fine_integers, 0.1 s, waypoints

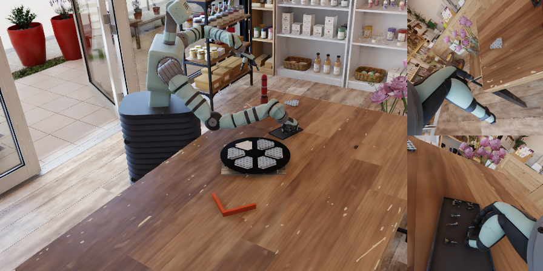R 645 -282 1, -5 26 -97, 100 7 -3, 8, tips 14 25 90, 15 54 91, 5 37 62. L 501 262 146, 0 1 -100, -98 17 0, 61, tips 13 11 103, 13 -89 104, 5 -37 62. Base. Camera 302 -2095 1007, -4 88 -48, 100 1 -7
64473,-28161,54,-19951,-21325,-2297,767,1429,2498,9035,1489,5394,9136,516,3657,6222,50057,26212,14552,-20143,24013,95,6058,1276,1060,10319,1281,-8862,10396,507,-3654,6230,0,0,0

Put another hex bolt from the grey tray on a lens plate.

64445,-28144,-203,-19976,-21305,-2342,35,1533,3116,8820,1593,4889,8912,516,3657,5922,49999,26190,14587,-20162,24036,156,5984,1248,993,10371,1290,-8855,10422,509,-3657,6193,-8,-13,13
